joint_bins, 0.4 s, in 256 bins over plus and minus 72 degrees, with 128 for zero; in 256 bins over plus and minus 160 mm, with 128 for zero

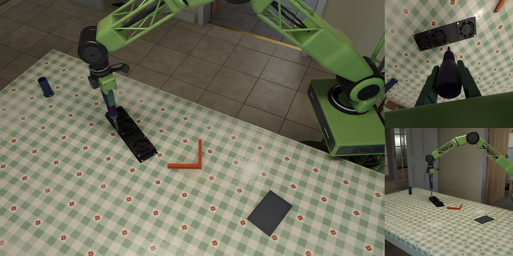R joints -4 46 74 0 59 -29, 1009 71 235, 0 1 -100, -55 84 1, 37. Torso joints 605. Base. Camera 755 890 1084, -3 -62 -78, -100 5 0

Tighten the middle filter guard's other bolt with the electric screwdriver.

128 128 128 128 127 128 67 128 128 128 128
